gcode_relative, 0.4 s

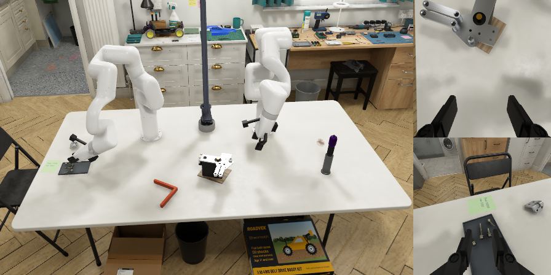R 338 -687 846, -26 -81 -52, -95 31 -2, 34. L 431 217 955, 0 -29 -96, -100 0 0, 80. Camera 1769 -91 1938, -82 4 -58, 6 100 -2

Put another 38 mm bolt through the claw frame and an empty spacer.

T1 G91 G1 X-5.5 Y-22.7 Z-17.8 A-8.5 B3.9 C5.2 S33.6
T2 G91 G1 X0.0 Y-0.2 Z0.0
